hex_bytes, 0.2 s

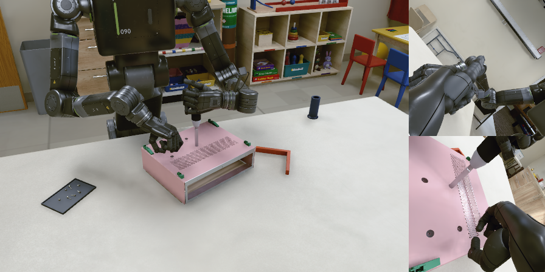R -116 669 984, 8 98 -16, 100 -9 -2, 3, tips 18 34 106, 18 60 107, 6 44 74, -10 40 66, -22 39 59. L -74 497 1108, -88 -7 48, 47 11 88, 0, tips 66 -94 80, 21 -44 79, 5 -38 74, -11 -35 72, -29 -49 78. Base. Camera 792, 0 52 85, 100 0 0

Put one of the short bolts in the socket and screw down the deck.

800800800800800800F748008008008008008008008008008008008008008008007F180980C800800800FFF800800800800800800800800800800800800800800800800800800
